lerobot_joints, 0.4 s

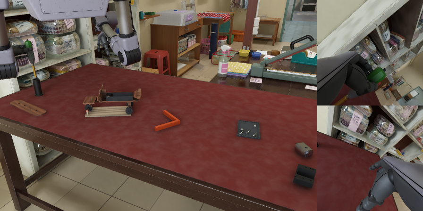R joints -2 8 121 6 -82 4, 450 -301 1002, 0 0 -100, 100 0 0, 72, tips 15 -13 123, 26 104 125, 5 44 74, -11 40 66, -27 38 60. L joints 10 3 86 88 -39 7, 596 86 1044, 25 -97 1, -97 -25 -4, 25, tips 15 -25 125, 22 -65 126, 5 -65 126, -12 -66 121, -30 -58 109. Torso joints 593. Base. Camera -1053 282 1391, 76 -49 -43, -54 -84 -1
{"right_j1.pos": -2.3, "right_j2.pos": 8.3, "right_j3.pos": 121.2, "right_j4.pos": 6.3, "right_j5.pos": -81.6, "right_j6.pos": 4.4, "right_grip.pos": 75, "right_thumb_x.pos": 14.8, "right_thumb_y.pos": -12.6, "right_thumb_z.pos": 122.7, "right_index_x.pos": 25.8, "right_index_y.pos": 104.0, "right_index_z.pos": 124.9, "right_middle_x.pos": 5.0, "right_middle_y.pos": 43.9, "right_middle_z.pos": 74.3, "right_ring_x.pos": -11.3, "right_ring_y.pos": 40.0, "right_ring_z.pos": 65.9, "right_little_x.pos": -27.1, "right_little_y.pos": 37.9, "right_little_z.pos": 59.6, "left_j1.pos": 10.0, "left_j2.pos": 2.9, "left_j3.pos": 86.3, "left_j4.pos": 87.7, "left_j5.pos": -38.8, "left_j6.pos": 6.6, "left_grip.pos": 26, "left_thumb_x.pos": 14.9, "left_thumb_y.pos": -24.7, "left_thumb_z.pos": 124.8, "left_index_x.pos": 22.0, "left_index_y.pos": -64.8, "left_index_z.pos": 125.7, "left_middle_x.pos": 5.0, "left_middle_y.pos": -65.2, "left_middle_z.pos": 125.5, "left_ring_x.pos": -12.5, "left_ring_y.pos": -66.2, "left_ring_z.pos": 121.3, "left_little_x.pos": -30.4, "left_little_y.pos": -58.2, "left_little_z.pos": 109.3, "t1.pos": 592.5, "forward.pos": 0.0, "left.pos": 0.0, "turn_left.pos": 0.0}

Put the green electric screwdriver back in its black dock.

{"right_j1.pos": -2.3, "right_j2.pos": 8.3, "right_j3.pos": 121.1, "right_j4.pos": 6.3, "right_j5.pos": -81.5, "right_j6.pos": 4.3, "right_grip.pos": 75, "right_thumb_x.pos": 14.9, "right_thumb_y.pos": -12.7, "right_thumb_z.pos": 122.7, "right_index_x.pos": 25.6, "right_index_y.pos": 104.6, "right_index_z.pos": 124.5, "right_middle_x.pos": 5.0, "right_middle_y.pos": 43.9, "right_middle_z.pos": 73.6, "right_ring_x.pos": -11.4, "right_ring_y.pos": 40.0, "right_ring_z.pos": 66.0, "right_little_x.pos": -27.2, "right_little_y.pos": 37.9, "right_little_z.pos": 59.2, "left_j1.pos": 10.2, "left_j2.pos": 3.0, "left_j3.pos": 85.4, "left_j4.pos": 88.7, "left_j5.pos": -38.8, "left_j6.pos": 5.4, "left_grip.pos": 10, "left_thumb_x.pos": 20.1, "left_thumb_y.pos": -59.8, "left_thumb_z.pos": 111.8, "left_index_x.pos": 21.0, "left_index_y.pos": -44.2, "left_index_z.pos": 118.5, "left_middle_x.pos": 5.0, "left_middle_y.pos": -55.8, "left_middle_z.pos": 122.1, "left_ring_x.pos": -14.5, "left_ring_y.pos": -63.3, "left_ring_z.pos": 120.4, "left_little_x.pos": -29.4, "left_little_y.pos": -58.0, "left_little_z.pos": 109.4, "t1.pos": 592.6, "forward.pos": -0.1, "left.pos": 0.0, "turn_left.pos": 0.0}
